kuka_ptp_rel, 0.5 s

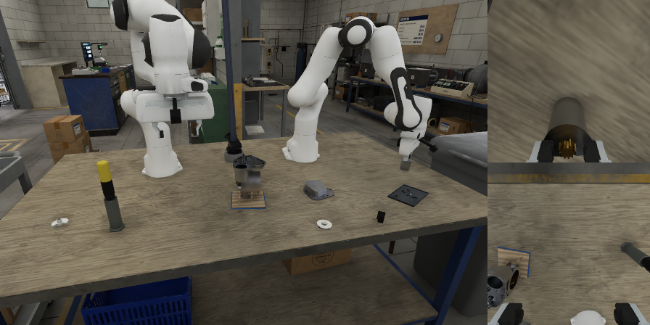R joints 7 -7 5 126 1 61 11, 558 -256 1099, 0 0 -100, 0 -100 0, 80. L joints -34 22 -22 140 22 21 -41, 309 772 824, 0 0 -100, 56 -83 0, 26. Camera 1310 -239 1325, -89 20 -40, 22 98 -1

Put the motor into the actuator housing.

L: PTP_REL {A1 -0.11, A2 0.26, A3 0.17, A4 -0.20, A5 0.21, A6 0.02, A7 -0.11}
L: GRIP(19.6)
